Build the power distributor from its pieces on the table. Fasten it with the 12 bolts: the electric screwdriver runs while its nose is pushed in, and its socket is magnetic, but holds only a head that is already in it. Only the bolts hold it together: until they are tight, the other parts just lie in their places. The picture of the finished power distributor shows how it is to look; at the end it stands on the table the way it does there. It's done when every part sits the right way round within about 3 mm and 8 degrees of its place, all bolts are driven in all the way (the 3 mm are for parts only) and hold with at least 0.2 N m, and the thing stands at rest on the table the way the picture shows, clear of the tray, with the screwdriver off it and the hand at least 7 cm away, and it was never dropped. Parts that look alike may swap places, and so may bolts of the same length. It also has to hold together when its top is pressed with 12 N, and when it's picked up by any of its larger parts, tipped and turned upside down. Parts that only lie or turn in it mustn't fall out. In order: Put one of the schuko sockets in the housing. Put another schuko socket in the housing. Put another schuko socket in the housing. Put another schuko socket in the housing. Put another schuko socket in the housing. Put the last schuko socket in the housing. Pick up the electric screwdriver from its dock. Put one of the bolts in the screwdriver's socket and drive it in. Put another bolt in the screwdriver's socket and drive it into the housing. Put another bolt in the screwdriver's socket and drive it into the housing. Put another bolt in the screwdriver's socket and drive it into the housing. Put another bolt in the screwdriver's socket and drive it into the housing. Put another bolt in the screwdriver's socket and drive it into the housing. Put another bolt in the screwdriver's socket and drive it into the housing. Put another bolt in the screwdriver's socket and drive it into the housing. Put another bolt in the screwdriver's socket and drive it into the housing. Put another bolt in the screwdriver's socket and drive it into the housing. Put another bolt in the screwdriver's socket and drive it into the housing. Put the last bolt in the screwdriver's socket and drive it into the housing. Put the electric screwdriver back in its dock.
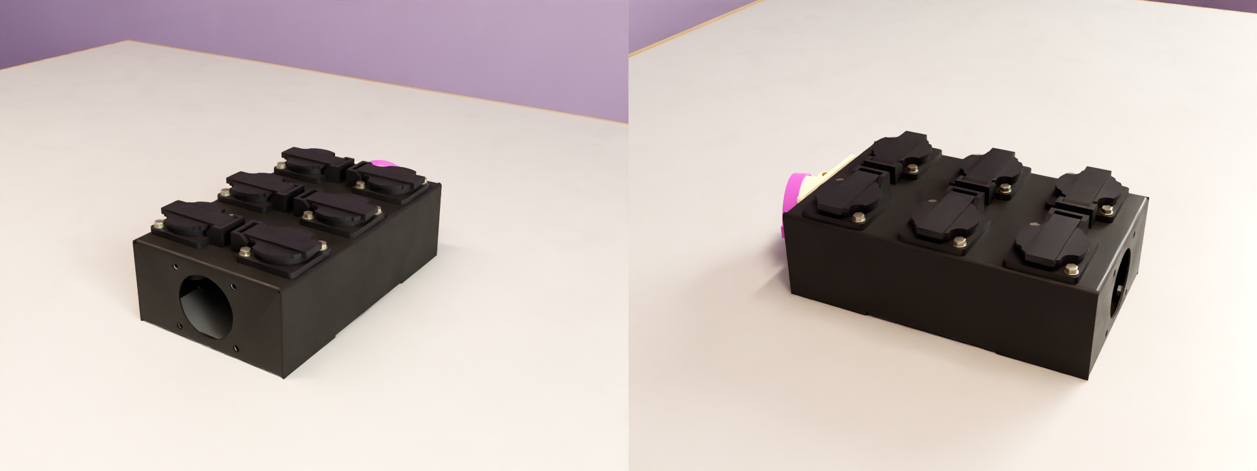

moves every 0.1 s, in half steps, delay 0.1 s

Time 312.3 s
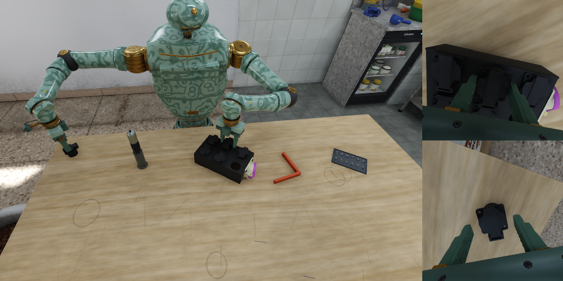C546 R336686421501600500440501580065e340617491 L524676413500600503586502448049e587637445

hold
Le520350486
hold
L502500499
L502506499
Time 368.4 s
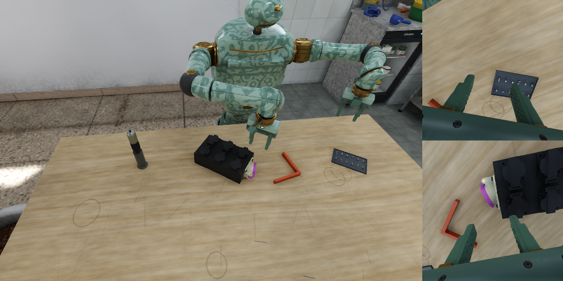C546 R545659395502600500411501546054e481607427 L657657434500600503585502448058e693611497

R400482507501490502500
R400482509503490501500
R400482509502490499500
R400482509500490500500
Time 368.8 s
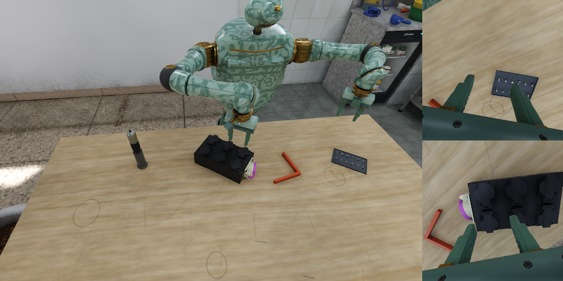C546 R524655396502600501408502539054e463605433 L657657434500600503585502448058e693611497

R400480509501490502500
R400480509501490502500
R400480507501490502500
R397480506501490502500
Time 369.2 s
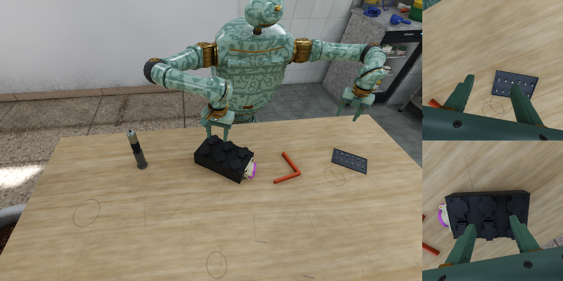C546 R503651397501600500405501533054e448603443 L657657434500600503585502448058e693611497

R399482505500492500500
R400482507500492500500
R400482509501490502500
R400482509501490502500
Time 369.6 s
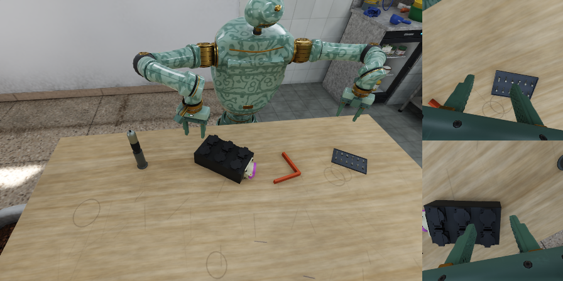C546 R479647399502600501403501525054e437602454 L657657434500600503585502448058e693611497

R400482507501490502500
R399480505500490500500
R399480505500490500500
R400482507501490502500
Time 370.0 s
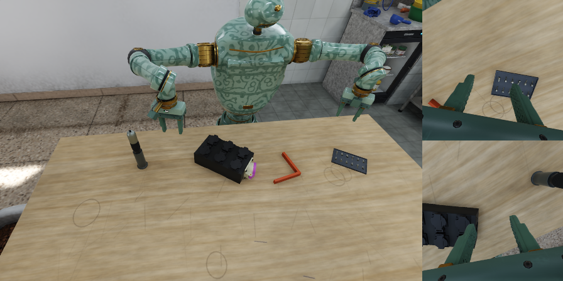C546 R460644400502600501402502519054e430602464 L657657434500600503585502448058e693611497

R400482507501490502500
R402482507501492502500
R400482507501492502500
R402484507499490503500
